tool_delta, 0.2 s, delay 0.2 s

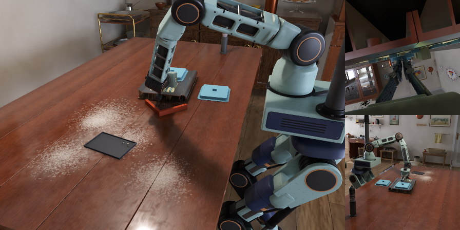R -1 489 1244, 22 28 94, -97 2 22, 6. Base. Camera 554, 0 49 87, 100 0 0

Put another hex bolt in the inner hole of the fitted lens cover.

R502500501500500500498 B500500500
